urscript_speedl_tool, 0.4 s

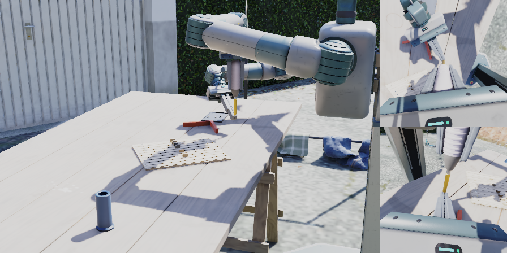R 171 547 1934, 28 53 -80, -94 0 -34, 1. L 177 420 1917, 0 100 1, 100 0 5, 35. Base. Camera 618, 0 29 96, 100 2 0

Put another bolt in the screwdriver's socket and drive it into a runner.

speedl(in_tool([-0.001, 0.000, 0.003, 0.00, 0.00, 0.00]), a=5) # right
rq_move(224) # right
speedl(in_tool([0.000, 0.000, 0.000, 0.00, 0.00, 0.00]), a=5) # left
rq_move(255) # left
set_base([0.000, 0.000, 0.000])
